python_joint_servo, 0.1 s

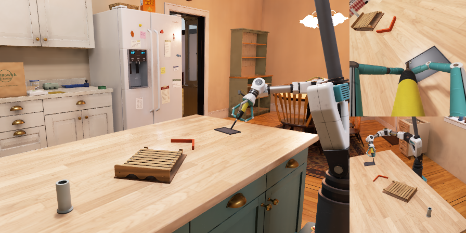R joints 104 66 -95 92 -53 60 -93, 642 -180 77, 15 66 -73, 34 -73 -59, 20, tips 0 -15 166, 14 9 166, -14 9 166. Torso joints 170. Base. Camera -256 1259 446, 69 -69 -20, -71 -71 -1
arm.servo_j([1.809, 1.151, -1.658, 1.600, -0.927, 1.050, -1.620])
arm.gripper.move(0.020)
arm.move_thumb(0.000, -0.015, 0.166)
arm.move_index(0.014, 0.009, 0.166)
arm.move_middle(-0.014, 0.009, 0.166)
torso.move(0.170)
base.move(0.000, 0.000, 0.000)

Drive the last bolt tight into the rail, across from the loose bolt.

arm.servo_j([1.999, 0.986, -1.721, 1.565, -1.159, 1.248, -1.490])
arm.gripper.move(0.005)
arm.move_thumb(0.000, 0.001, 0.155)
arm.move_index(-0.015, -0.006, 0.142)
arm.move_middle(0.011, -0.002, 0.147)
